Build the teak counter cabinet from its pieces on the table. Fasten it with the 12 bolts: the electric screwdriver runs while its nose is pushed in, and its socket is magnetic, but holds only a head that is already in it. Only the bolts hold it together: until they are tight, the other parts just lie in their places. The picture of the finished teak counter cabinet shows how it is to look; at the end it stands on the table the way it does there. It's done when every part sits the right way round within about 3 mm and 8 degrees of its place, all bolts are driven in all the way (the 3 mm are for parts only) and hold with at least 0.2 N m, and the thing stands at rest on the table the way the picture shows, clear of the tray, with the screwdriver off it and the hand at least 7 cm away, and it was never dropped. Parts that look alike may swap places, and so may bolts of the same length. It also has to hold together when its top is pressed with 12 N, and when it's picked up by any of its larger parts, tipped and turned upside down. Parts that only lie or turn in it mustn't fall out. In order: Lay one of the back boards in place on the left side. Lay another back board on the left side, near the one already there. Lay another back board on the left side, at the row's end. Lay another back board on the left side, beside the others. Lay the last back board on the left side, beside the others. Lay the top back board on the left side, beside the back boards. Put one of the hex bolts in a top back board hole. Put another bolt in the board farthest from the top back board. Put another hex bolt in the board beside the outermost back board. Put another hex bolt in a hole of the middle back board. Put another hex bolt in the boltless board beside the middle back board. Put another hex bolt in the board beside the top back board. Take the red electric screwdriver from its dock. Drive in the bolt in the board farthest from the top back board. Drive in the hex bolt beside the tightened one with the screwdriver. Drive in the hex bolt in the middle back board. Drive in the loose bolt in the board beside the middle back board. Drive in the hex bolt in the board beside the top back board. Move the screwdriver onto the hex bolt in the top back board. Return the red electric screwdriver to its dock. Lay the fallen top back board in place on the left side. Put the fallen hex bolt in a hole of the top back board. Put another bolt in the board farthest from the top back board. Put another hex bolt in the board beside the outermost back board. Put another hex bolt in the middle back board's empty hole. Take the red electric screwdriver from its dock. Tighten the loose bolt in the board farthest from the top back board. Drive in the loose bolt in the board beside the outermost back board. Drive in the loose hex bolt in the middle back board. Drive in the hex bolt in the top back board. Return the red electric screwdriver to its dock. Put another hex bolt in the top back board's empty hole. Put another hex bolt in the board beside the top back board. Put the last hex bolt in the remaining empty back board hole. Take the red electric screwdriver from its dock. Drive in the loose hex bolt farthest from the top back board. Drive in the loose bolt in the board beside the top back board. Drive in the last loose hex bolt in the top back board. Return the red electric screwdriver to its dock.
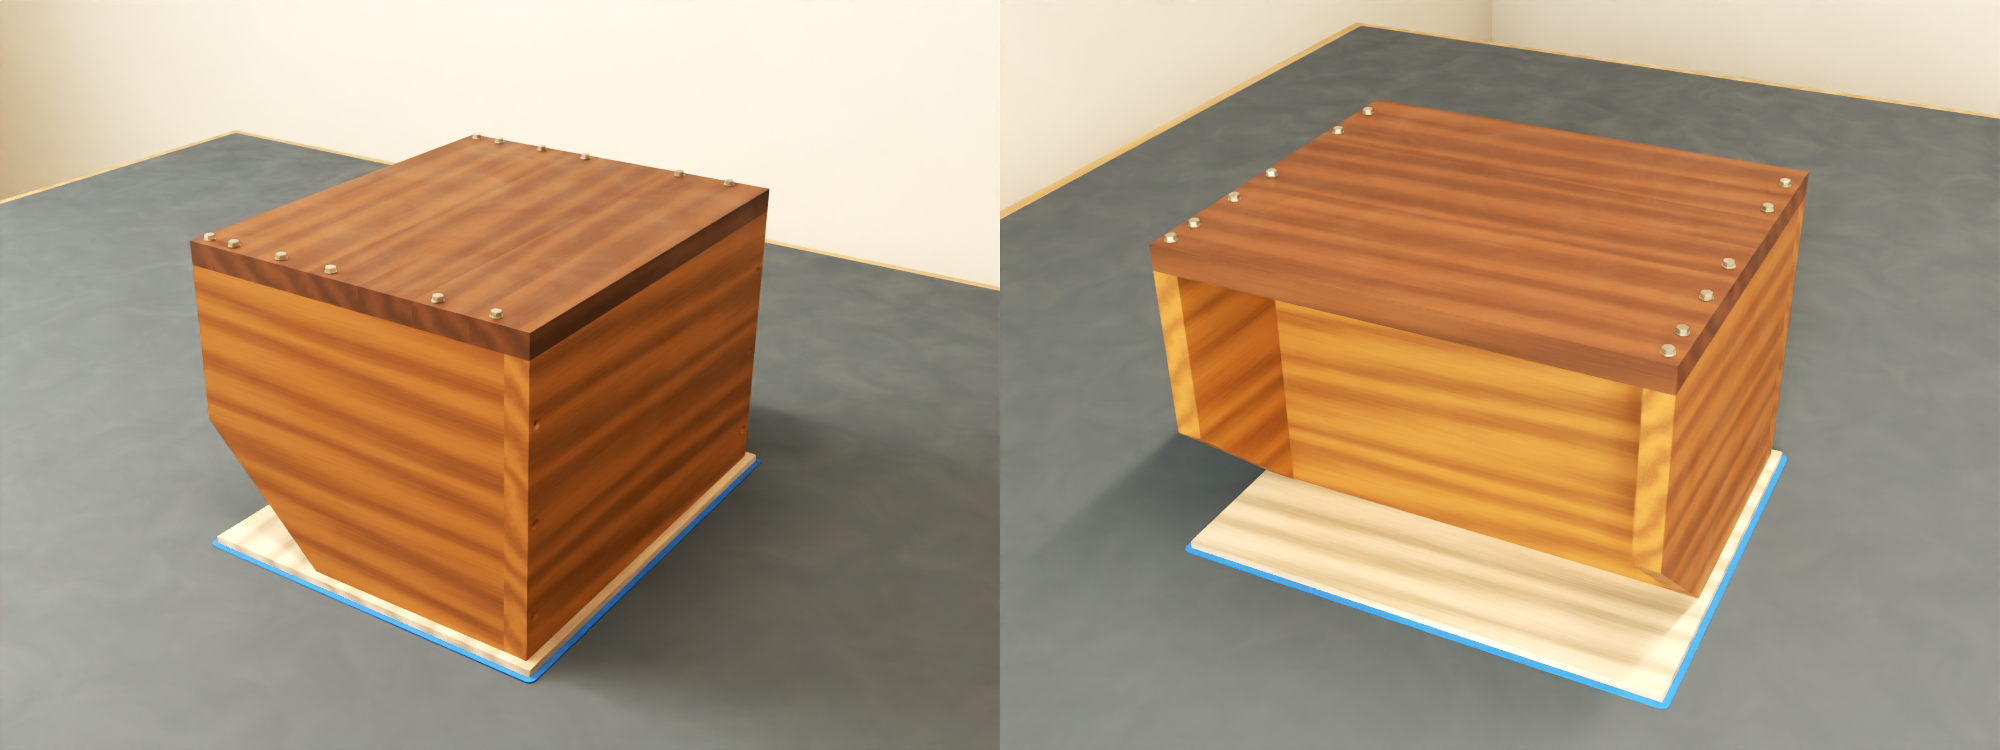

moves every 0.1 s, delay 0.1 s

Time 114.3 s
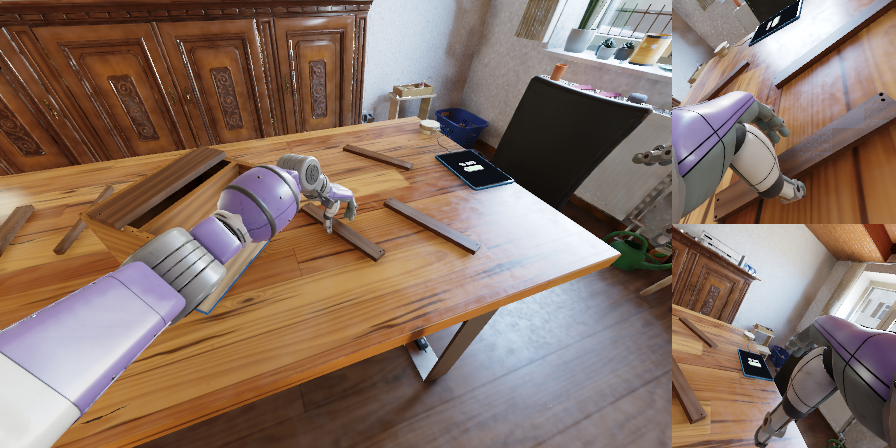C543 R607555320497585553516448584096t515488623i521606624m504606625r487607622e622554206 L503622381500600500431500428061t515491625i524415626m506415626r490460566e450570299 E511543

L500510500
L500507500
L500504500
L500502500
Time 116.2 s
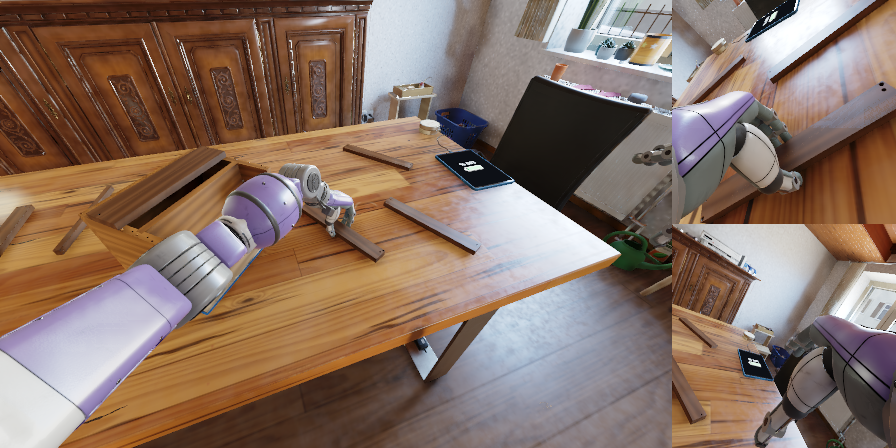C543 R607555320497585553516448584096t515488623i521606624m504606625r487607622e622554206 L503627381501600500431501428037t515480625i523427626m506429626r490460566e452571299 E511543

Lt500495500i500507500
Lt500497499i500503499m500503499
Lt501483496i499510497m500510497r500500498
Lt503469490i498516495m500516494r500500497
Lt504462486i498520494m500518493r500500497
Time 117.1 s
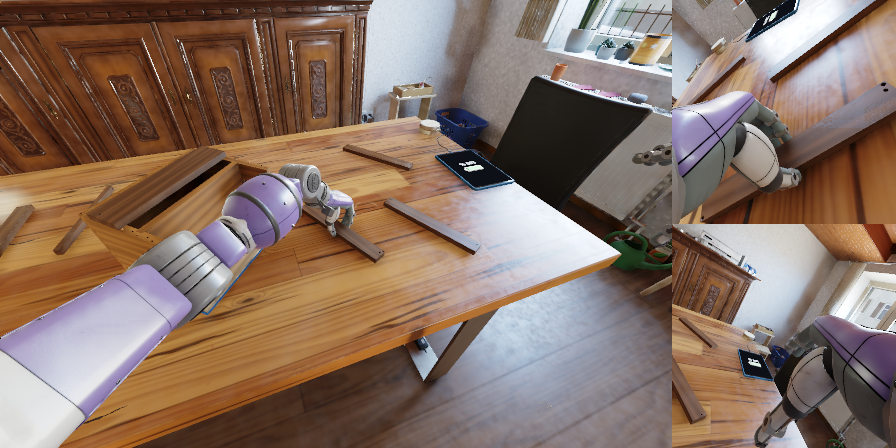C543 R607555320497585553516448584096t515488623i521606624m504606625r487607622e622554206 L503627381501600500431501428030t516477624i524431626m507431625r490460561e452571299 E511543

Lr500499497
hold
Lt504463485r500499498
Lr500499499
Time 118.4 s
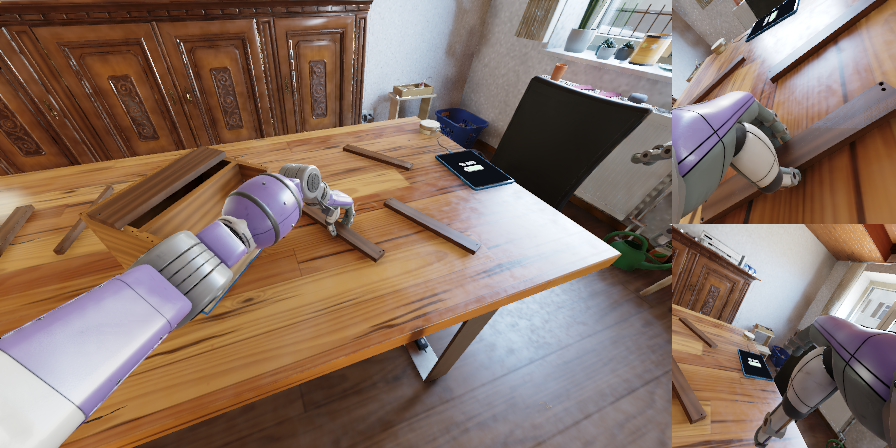C543 R607555320497585553516448584096t515488623i523606624m506606625r490540570e622554206 L503627381501600500431501428030t515476624i523431626m506431625r490457556e452571299 E511543

hold
Rr500500499
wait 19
R499498499500499500500t500504501i501493501m500496500 L500499500
R496494498502496500500t500510501i501487501m500490500 L500496500
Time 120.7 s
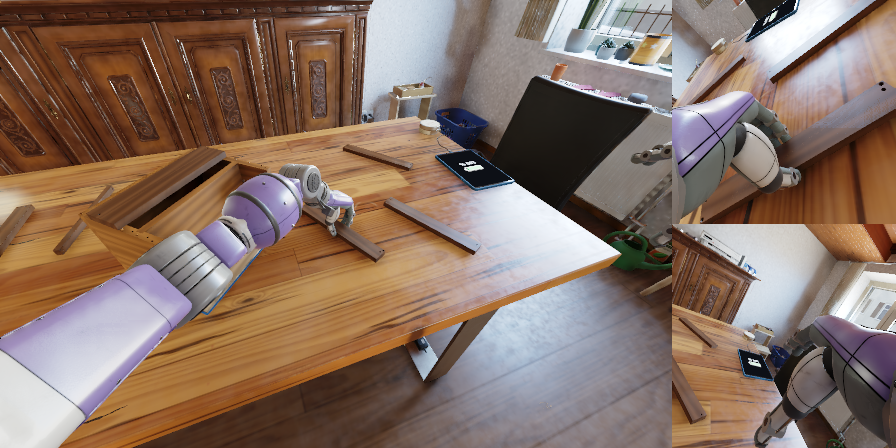C543 R607555320497585553515448584096t515488623i523605624m506606625r490540566e622554206 L503627381501600500431501428030t515476624i523431626m506431625r490457556e452571299 E511543

R491488495504491499500t500511501i500486501m500488500 L500491500
R485478492507485498500t500513500i500488500m500488500 L500482500
R479471491509481496500t500512500i500496500m500488500 L500474499499500500500
R476470490510480495500t500506500i500496500m500495500 L501470496497500499500
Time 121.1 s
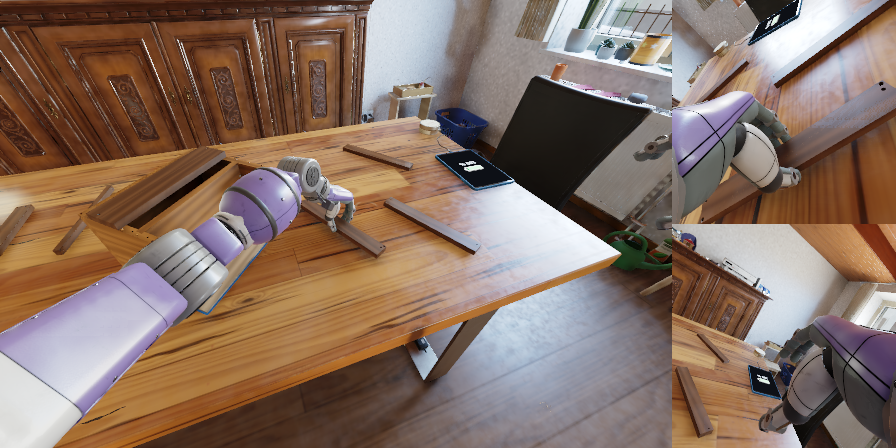C543 R601547318490581558500442581073t515502624i524588626m506592625r490540566e622554204 L503621381500600500431500428030t515476624i523431626m506431625r490457556e450571299 E511543

R475472491511479495500t500505500i500497500m500495500 L503469492493499497500
R474475493512478494500t500506500r500500499 L505469485487497494500
R472477495513479493500t500516499i499493500m500493499r500500497 L508470479482496492500
R471480495513480493500t499500500i500499500m500499500r500500499 L509472476480496491500
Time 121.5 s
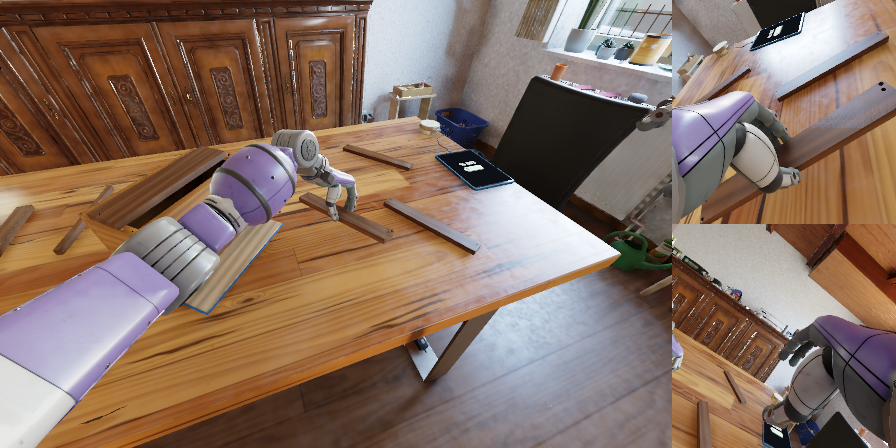C543 R590535315477572566470430565060t515510624i524585626m506585625r490540566e621555205 L505608375507599486433495426030t515476624i523431626m506431625r490457556e448567301 E511543

R471483495513481492500t500496500i500501500r500500501 L508474475480496491500
R468484496514481491500 L508473474478495490500
R466486496514481491500 L509472473477495490500
R467490497514481491500 L509474474479495490500
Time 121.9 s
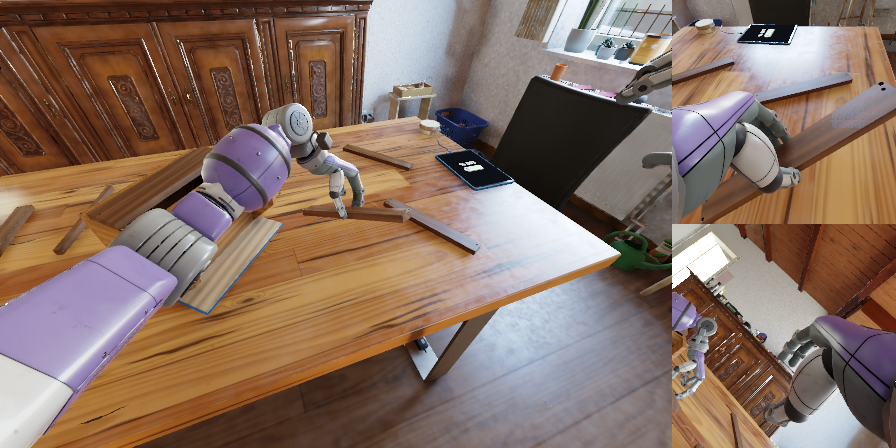C543 R576527313466561572446425538060t515510624i524584626m506585625r490540566e621557211 L509596363523588458436481426030t515476624i523431626m506431625r490457556e448565302 E511543

R467493497515481491500t500499500 L508475474479495490500e496500499
R466495497515482491500 L508476473478496490500
R463498496515482491500 L509475472478496490500
R464502496515482492500 L509477473479496491500
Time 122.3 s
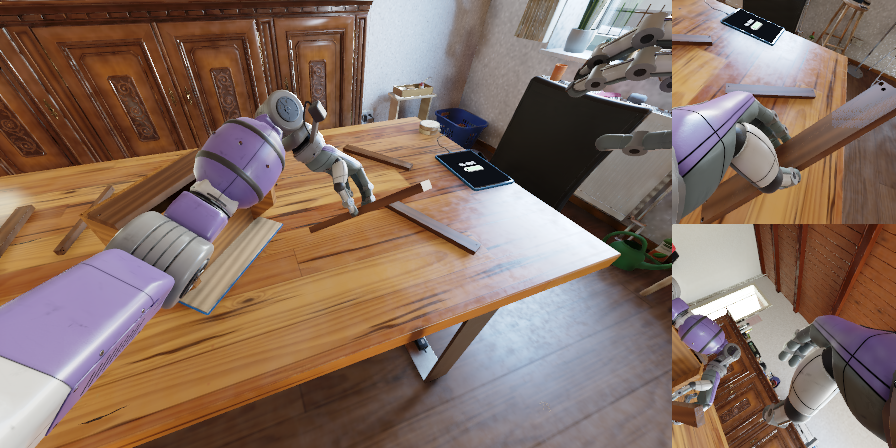C543 R560524311454550573429429504060t515509624i524585626m506585625r490540566e618564224 L513584350538566435437467430030t515476624i523431626m506431625r490457556e447565301 E511543

R465505496514483494500 L508476473479495491500
R467508497512484495500 L509475472478495490500
R472509497510487496500 L509476471478496490500
R483506497507492497500 L508476472478496490500
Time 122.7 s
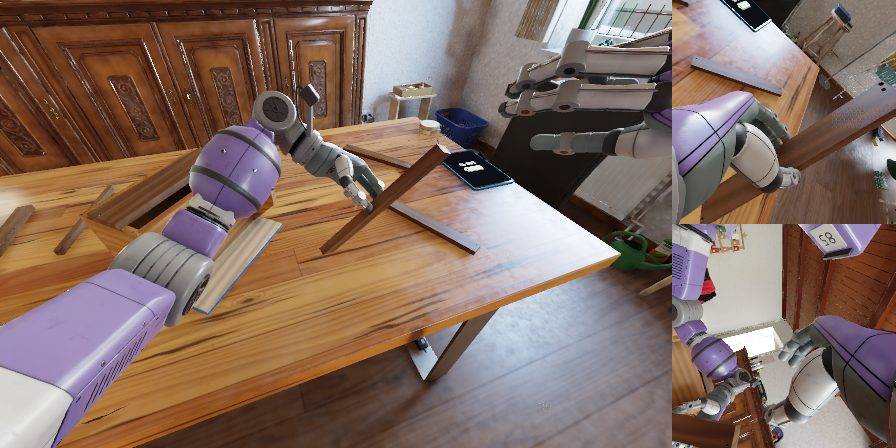C543 R545526310440541569426439472061t515509624i524585626m506585625r490540566e611571237 L517572337551537422436455438030t515476624i523431626m506431625r490457556e446571298 E511543

R493502498 L508477473479496490500
R498501499500499500500 L510477471479495490500
L510476470478495490500t503463485
R500500500 L509476471478496490500
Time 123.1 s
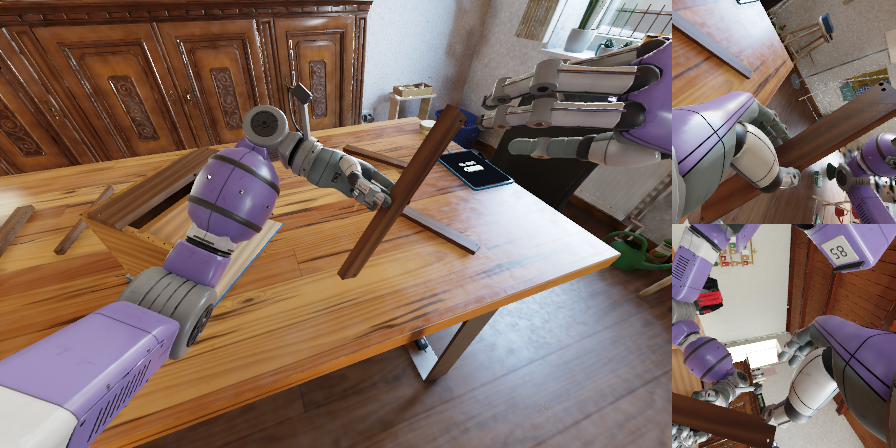C543 R541528309438539568427441466061t515509624i524585626m506585625r490540566e608574240 L522560325559503420433446449030t515476624i523431626m506431625r490457556e446580292 E511543

R500499500500500500500 L509477472479496491500e500521481
L509478472480496491500t504463485e493518482
L508480474482496491500
L505486483488497494500
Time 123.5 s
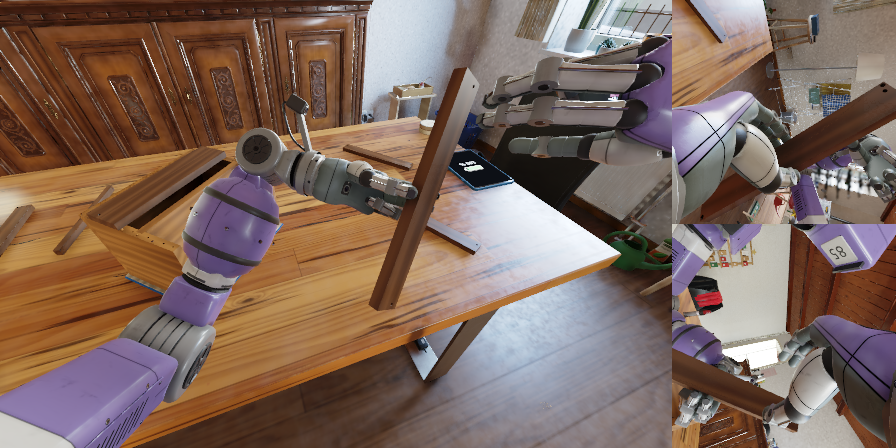C543 R541527309437539568427441466061t515509624i524585626m506585625r490540566e608574240 L525549312562470428428442462030t515476624i523431626m506431625r490457556e446590284 E511543

L504492490493499497500
L502496496497500498500t505463485
hold
hold
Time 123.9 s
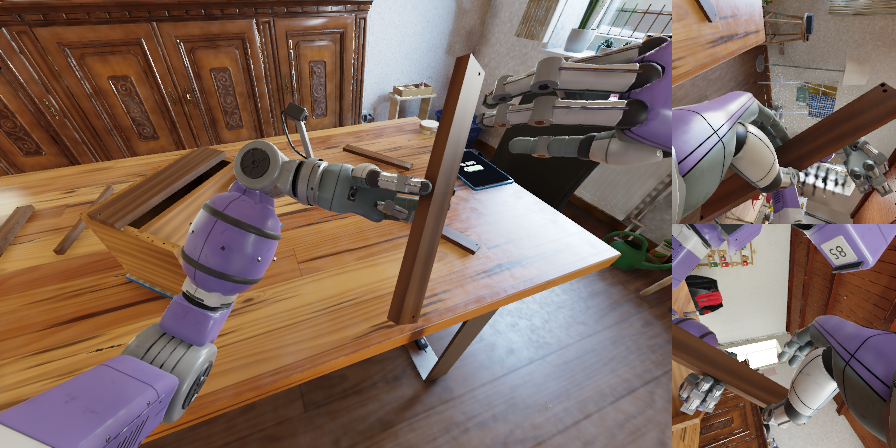C543 R541527309438539568427441466061t515509624i524585626m506585625r490540566e608574240 L527545309562461432426442466030t515476624i523431626m506431625r490457556e446593279 E511543

hold
hold
Li499520493
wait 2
Li497520494
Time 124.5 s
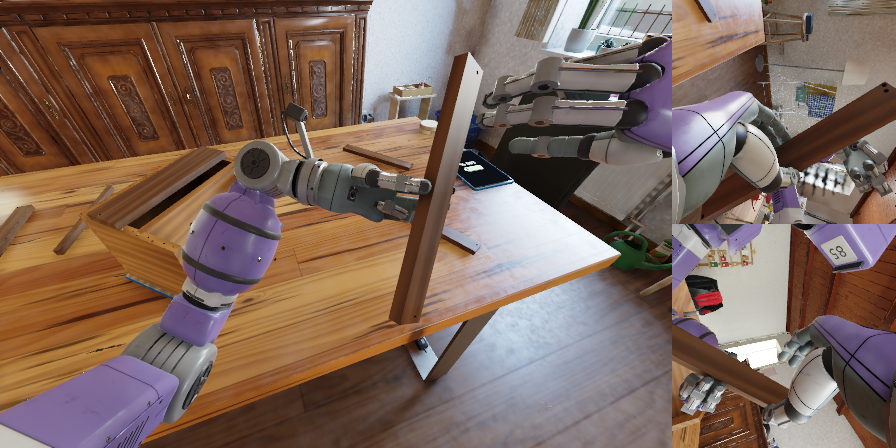C543 R541527309438539568427441466061t515509624i524585626m506585625r490540566e608574240 L527545309562461432426442466030t515476624i525432625m506431625r490457556e446594279 E511543

Lm499519493
hold
Lt505463485
hold
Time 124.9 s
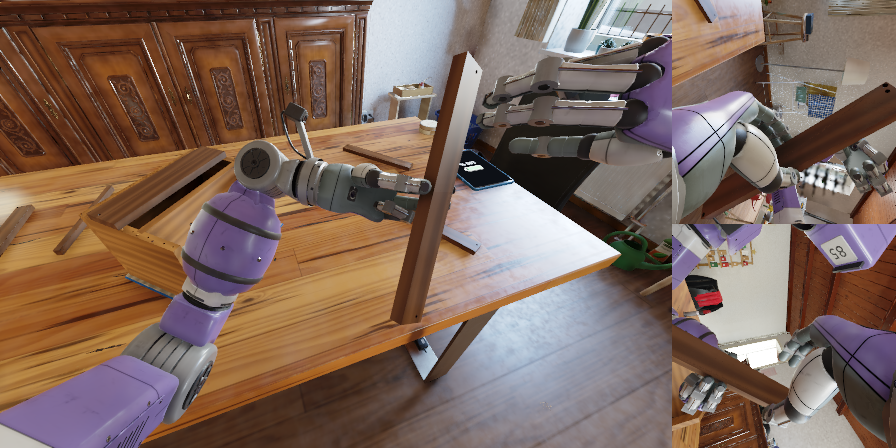C543 R541527309438539568427441466061t515509624i524585626m506585625r490540566e608574240 L527545309562461432426442466030t515476624i525431626m507431625r490457556e446593279 E511543

hold
hold
Lt506463485
hold
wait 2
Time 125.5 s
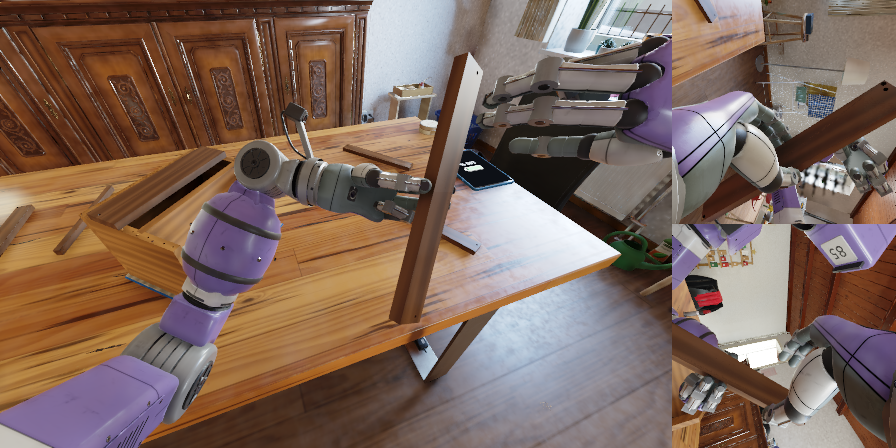C543 R541527309438539568427441466061t515509624i524585626m506585625r490540566e608574240 L527545309562461432426442466030t516476624i525431626m507431625r490457556e446593279 E511543

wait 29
R499501501
R497502503
R494503506501500499500
R491504510501499498500e498497509
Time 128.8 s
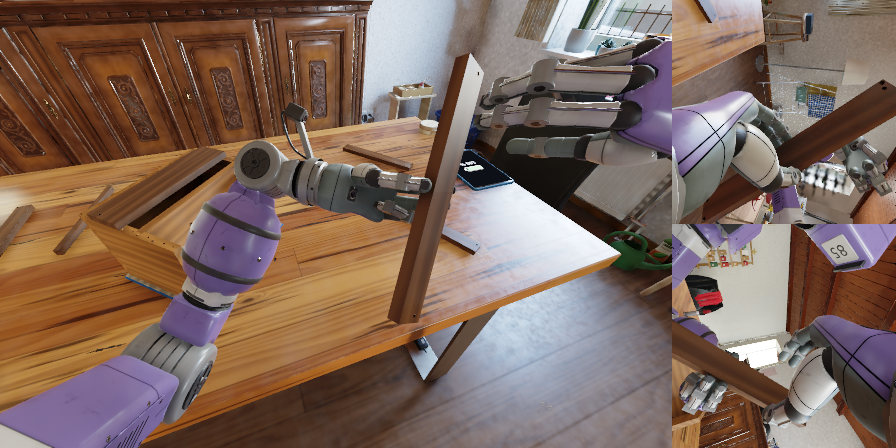C543 R541528309438539568427441466061t515509624i524585626m506585625r490540566e607574241 L527545309562461432426442466030t517476624i525431626m507431625r490457556e446593279 E511543

R489505513
R489506513
R490505511500500499500
R492504508
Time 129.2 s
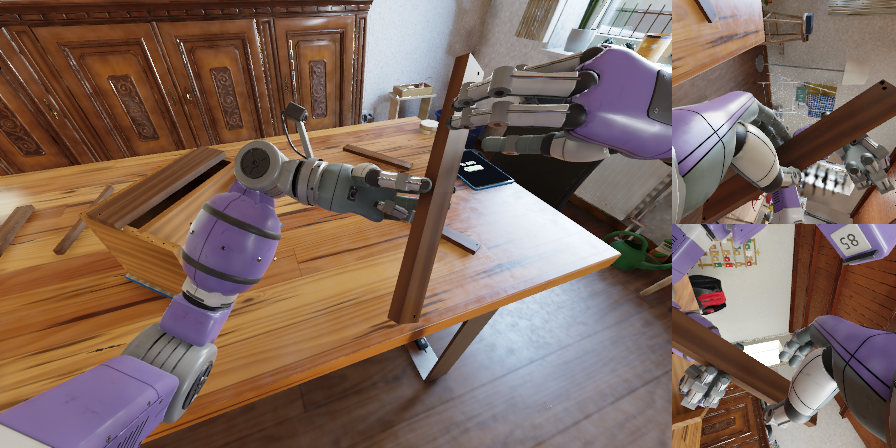C543 R536530314437539567426443465061t515509624i524585626m506585625r490540566e605573245 L527545309562461432426442466030t517476624i525431626m507431625r490457556e447593279 E511543

R494504506 Li496521493
R497503504
R498501502 Lt504463485
Lm499518493
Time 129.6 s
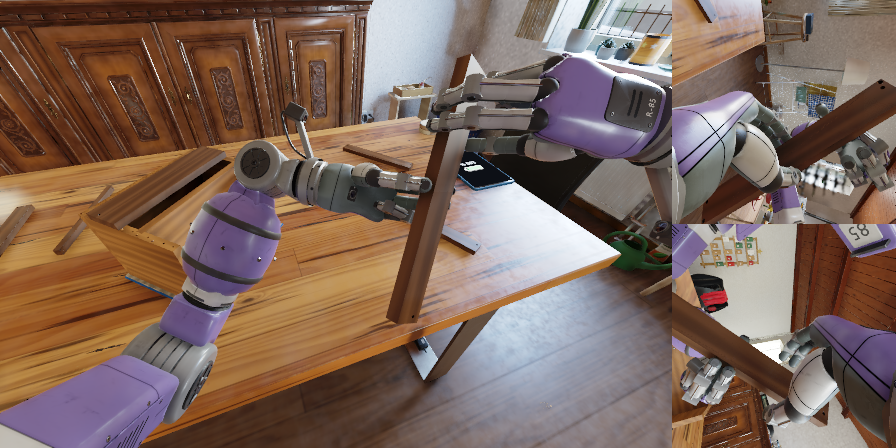C543 R534531317438540567425443465061t515509624i524585626m506585625r490540566e604574248 L527545309562461432426442466030t517476624i524431626m507431625r490457556e447593279 E511543

R500500500
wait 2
Lt503463485i498521493
Rt500503500i500498500m500497500
Rt500505500i500496500m500495500
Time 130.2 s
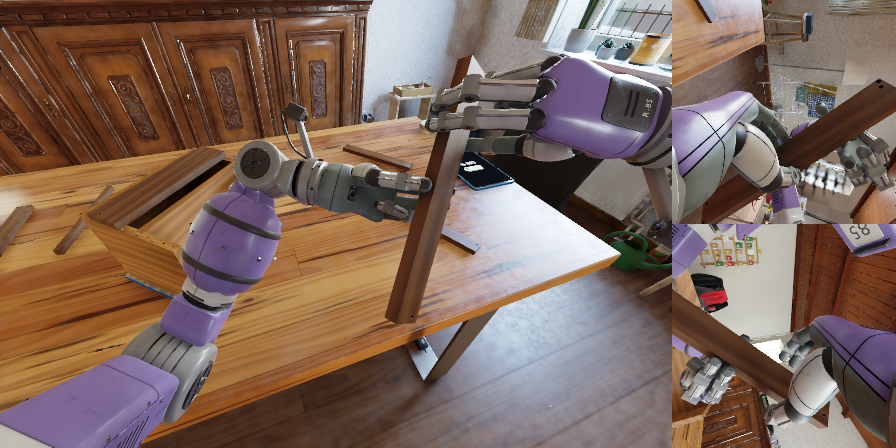C543 R533531317438540567425443465060t515509624i524585626m506585625r490540566e604574248 L527545309562461432426442466030t517476624i524431626m506431625r490457556e447593279 E511543

Rt500505500i500496500
Rt500505500i500495500m500495500
Rt500504500i500495500m500495500
Rt500504500i500495500m500495500
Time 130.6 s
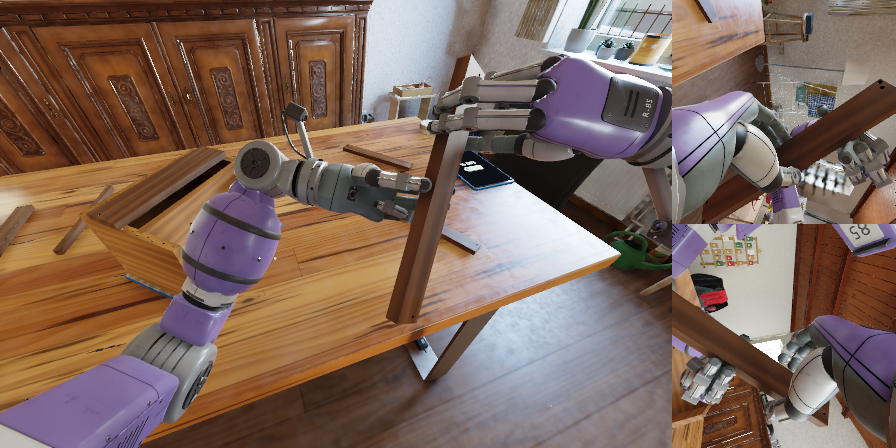C543 R533531317438540567425443465049t515515624i524579626m506579625r490540566e604574248 L527545309562461432426442466030t516476624i524431626m506431625r490457556e446593279 E511543

Rt500504500i500495500m500495500
Rt500504500i500494500m501495500 Lt503463485
Rt500504500i500494500m501495500
Rt500504500i500494500m500495500
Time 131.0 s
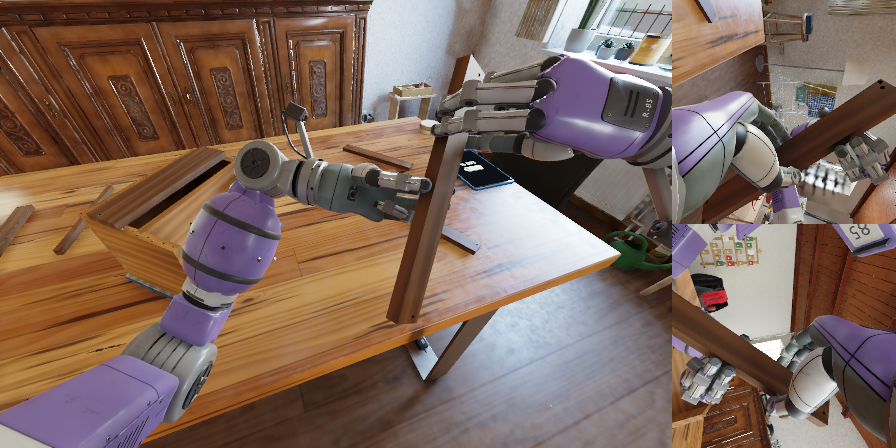C543 R533531317438540567425443465038t515519624i524572626m506572625r490540566e604574248 L527545309562461432426442466030t516476624i524431626m506431625r490457556e446593279 E511543

Rt500504500i500497500m500495500
Rt500501500m500499500
Rt501514497i499492498m500494498r500500498
Rt502528491i498485495m499487494r500500497
Rt503537486i498480493m499482492
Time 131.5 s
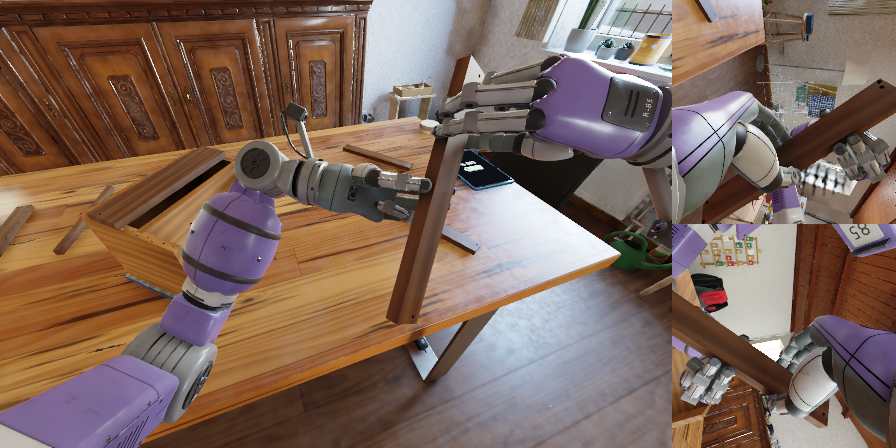C543 R533531317438540567425443465032t515522624i524570626m507569625r490540565e604574248 L527545309562461432426442466030t516476624i524431626m506431625r490457556e447593279 E511543

Ri498481494r500500497
Rt504536486i498480494m499482493r500500497
hold
Rr500500497
hold
